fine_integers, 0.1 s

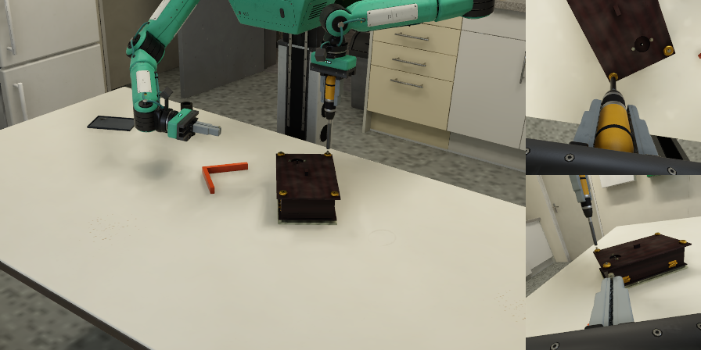R 545 145 138, -34 93 -9, 94 35 -1, 2. L 386 408 245, 1 0 -100, 0 -100 0, 30. Base. Camera 1821 1258 860, -71 -53 -45, -60 80 1
54487,14457,13805,-10000,-14267,-9088,167,38593,40817,24470,31401,-42,151,2959,0,0,0

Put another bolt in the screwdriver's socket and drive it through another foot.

54483,14505,13782,-10001,-14267,-9080,0,38620,40854,24798,31397,-42,164,1960,-2,-4,0
